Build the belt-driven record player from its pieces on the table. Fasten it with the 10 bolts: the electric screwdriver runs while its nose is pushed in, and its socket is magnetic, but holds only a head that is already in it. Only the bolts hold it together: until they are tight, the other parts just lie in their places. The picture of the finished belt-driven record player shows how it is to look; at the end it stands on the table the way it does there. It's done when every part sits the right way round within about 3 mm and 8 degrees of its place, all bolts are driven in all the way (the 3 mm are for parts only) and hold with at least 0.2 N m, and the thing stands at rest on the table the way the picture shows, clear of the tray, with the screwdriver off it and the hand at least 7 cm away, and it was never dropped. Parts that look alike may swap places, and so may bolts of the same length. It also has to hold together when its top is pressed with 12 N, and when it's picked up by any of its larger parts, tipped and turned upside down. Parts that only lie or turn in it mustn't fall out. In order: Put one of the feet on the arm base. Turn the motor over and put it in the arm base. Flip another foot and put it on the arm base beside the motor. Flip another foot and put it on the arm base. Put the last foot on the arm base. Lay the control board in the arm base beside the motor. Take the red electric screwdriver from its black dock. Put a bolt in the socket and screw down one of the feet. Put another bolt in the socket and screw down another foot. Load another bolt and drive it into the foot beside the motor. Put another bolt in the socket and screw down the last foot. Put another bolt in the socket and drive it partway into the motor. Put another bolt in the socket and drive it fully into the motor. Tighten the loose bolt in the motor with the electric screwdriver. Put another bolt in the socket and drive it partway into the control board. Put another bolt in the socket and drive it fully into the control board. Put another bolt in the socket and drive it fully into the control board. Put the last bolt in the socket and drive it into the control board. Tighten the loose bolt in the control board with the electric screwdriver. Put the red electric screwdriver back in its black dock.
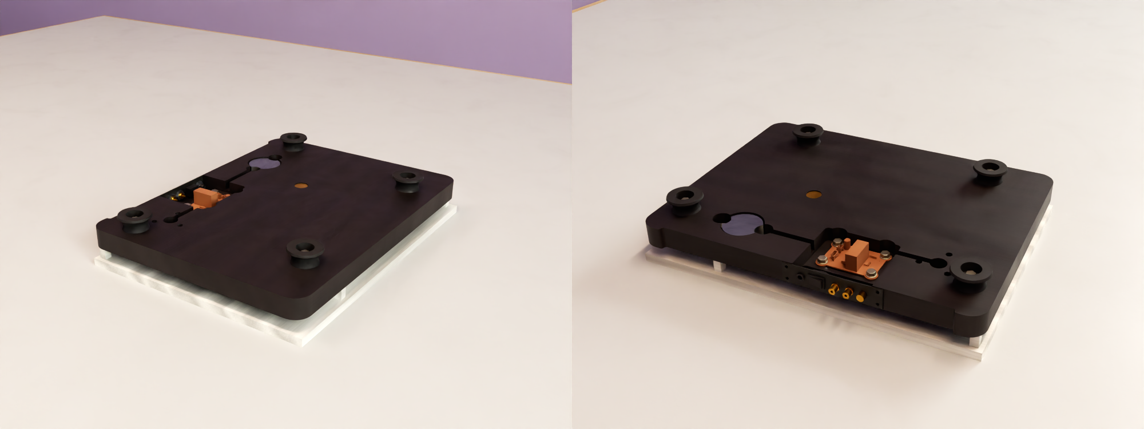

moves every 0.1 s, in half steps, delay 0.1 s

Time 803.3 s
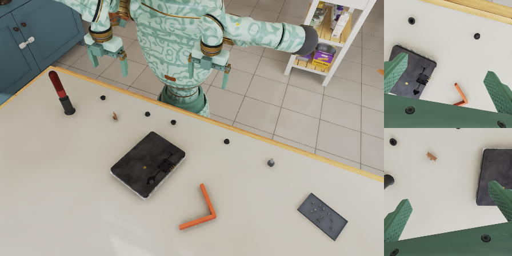C551 R436652437500600500592500462110e386603489 L521655428500600500592500461110e592614435

hold
hold
hold
hold
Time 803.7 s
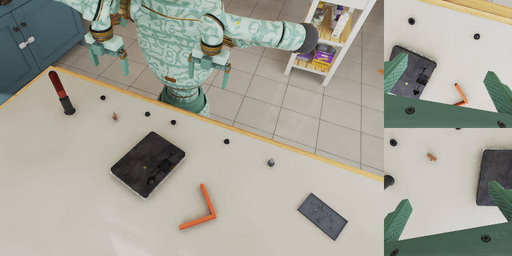C551 R436652437500600500592500462110e386603489 L521655429500600500592500461110e592613435

hold
hold
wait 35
R497498503
R487500510500502500500
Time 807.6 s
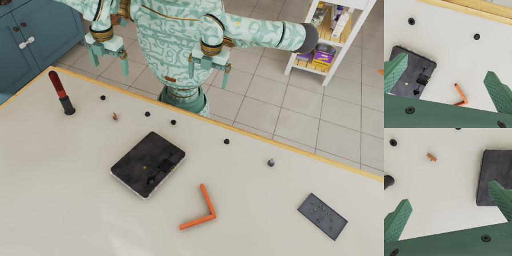C551 R436652437500600500592500462110e386603489 L521655429500600500592500461110e592614435

R472500520500508500500
R448502537500526500500 L499498503
R430506551500544500500
R422506556500558500500
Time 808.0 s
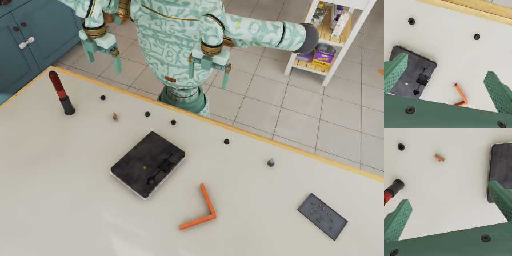C551 R424653446500600500581500441110e377605498 L520655429500600500592500461110e592613435

R420506557500568500500
R417508556502572499500
R415508557503574501500
R415506557501574502500
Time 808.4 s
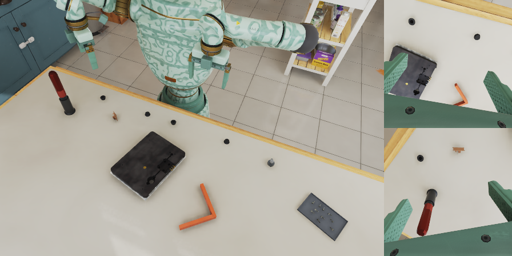C551 R406655458500600500538500408110e366610515 L520655429500600500592500461110e592613435

R416506559501574502500
R415506557500574500500
R415508557502574499500
R416510559503574501500
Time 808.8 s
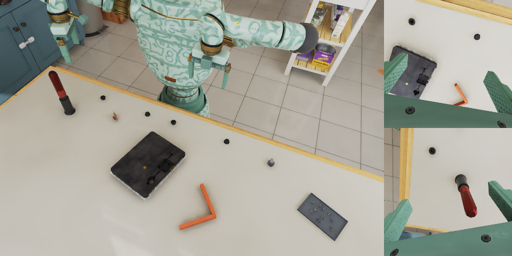C551 R390656469501600499491499400110e359618533 L520655429500600500592500461110e592613435

R417508560503570501500
R420508557501560502500
R427508550501546502500
R447506535501526502500
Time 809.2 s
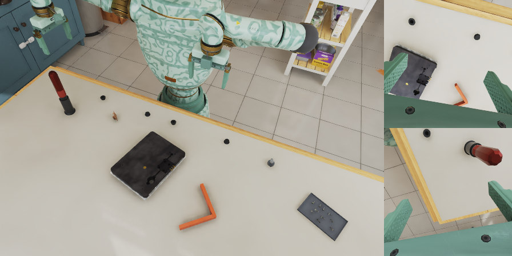C551 R371659482501600499447500415110e357627548 L520655429500600500592500461110e592613435

R467502520503510501500
R484500509
R493500503
hold
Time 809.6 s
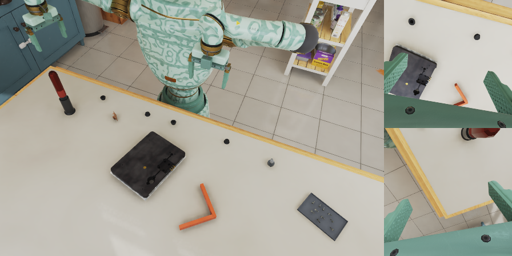C551 R368659483500600500445500417110e357629551 L520655429500600500592500461110e592613435

R499498503
hold
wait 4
L497500499498502501500
L494502496497504503500
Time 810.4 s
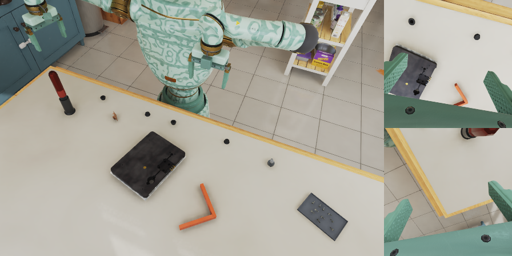C551 R368659483500600500445500417110e357629551 L520655429500600500592500461110e591613435

L491502493496504506500e501500502
L486504488494506507500
L481504484491510510500e501498502
L475506482490514513500
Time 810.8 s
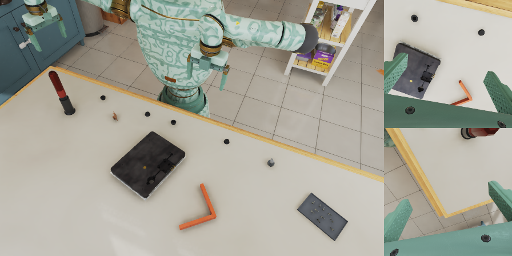C551 R368659483500600500445500417110e357629551 L518656427495600496590503457110e591613435

L471504477486516514500e501500502
L467504473483520516500e501498502
L461502469479524517500e501500502
L455498465473528520500e503502501
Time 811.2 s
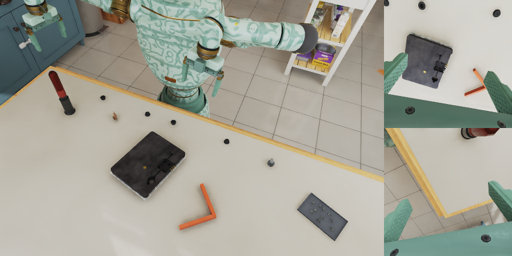C551 R368659483500600500445500417110e357629551 L510657420482597486582507443110e591613435

L451494460470534521500e502502499
L446488458463538522500e503502501
L444482458457542522500e503504501
R500500500500502500500 L439474458452548520500e503506501
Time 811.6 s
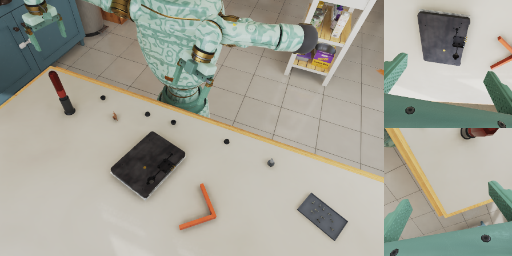C551 R368659484500600500445500417110e357629551 L498656411462587470562500421110e591614435

L436464461445552518500e503502501
L433458469439556519500e502504499
L433450480431562518500e504504500
L434446493424566514500e504506500
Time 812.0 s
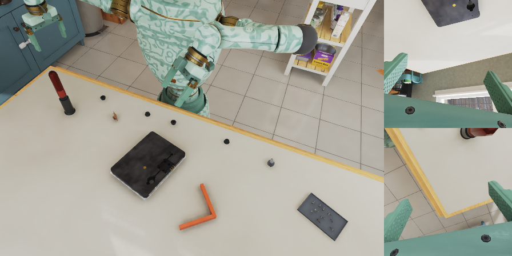C551 R368659483500600500444500417110e357628551 L484647404436564458527467409110e591614435

L434442508418568510500e502506499
L438442528411570511500e502506499
L444444547406572509500e504506500
L455450569400574509500e503504501
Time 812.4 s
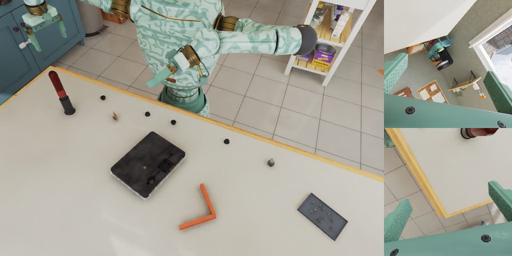C551 R368659483500600500444500417110e357629550 L470635409412533467490417445110e591614434

L464464586398574510500
L476476603398576510500
L487494616405576511500
L494510622416574511500
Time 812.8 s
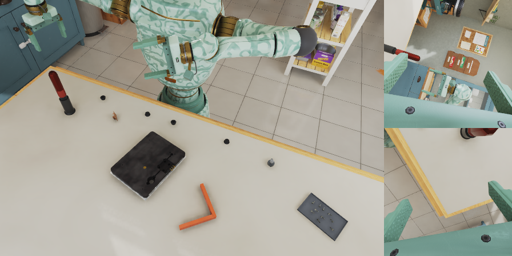C551 R368659483500600500444500417110e357629550 L464630427401515498485402515110e590614434

L501530618430572508500e479508481
L511544615442572502500
L520558606449570497500e467508473
L529568596452568494500e466512471
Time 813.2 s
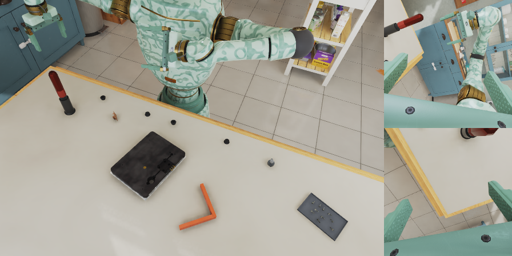C551 R368659483500600500444500417110e357629550 L465637452411520541511423563110e585615430

L540578581455566491500e464512471
L548584564456564488500e463512474
L551584546455560486500e463514474
L553586528456554483500e461516475
